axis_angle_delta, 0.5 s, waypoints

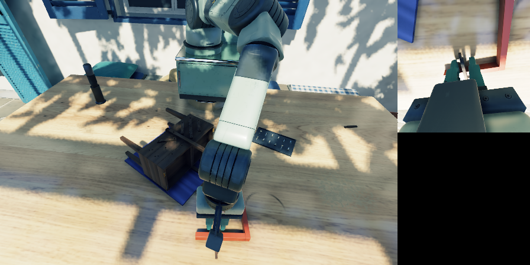R 611 81 31, 0 0 -100, -12 99 0, 23. Camera 816 60 502, -74 -9 -66, -14 99 1

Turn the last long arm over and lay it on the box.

position: 0.0 0.0 0.0; rotation: 0.96 0.26 0.01 0.5; gripper: 0.0
